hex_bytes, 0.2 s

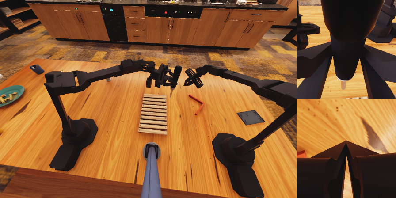R 278 546 531, -33 91 24, -58 -39 71, 0. L 145 378 389, 90 39 -17, -19 1 -98, 29. Camera 659, 0 81 59, 100 0 0

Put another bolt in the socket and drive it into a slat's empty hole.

6186F77608577916D9FFF67F6AD8398A07F17C1A32
